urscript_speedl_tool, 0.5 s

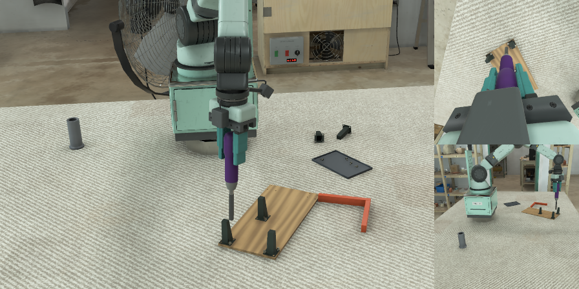R 5 603 1232, -4 100 -4, -69 0 73, 35. Camera 840, -2 42 91, 100 4 0

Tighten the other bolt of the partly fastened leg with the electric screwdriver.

speedl(in_tool([0.017, 0.009, 0.088, 0.00, -0.09, 0.00]), a=5)
rq_move(187)
